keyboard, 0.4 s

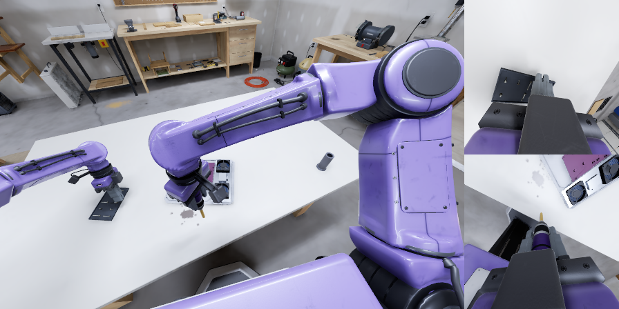R -94 392 183, 0 100 0, 45 0 89, 32. L -471 602 286, 9 94 -33, 23 -34 -91, 2. Base. Camera 654, 0 75 66, 100 0 0

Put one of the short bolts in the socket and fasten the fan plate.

R> x32 L> d36 r3 s15 k12 q11 j1 z2
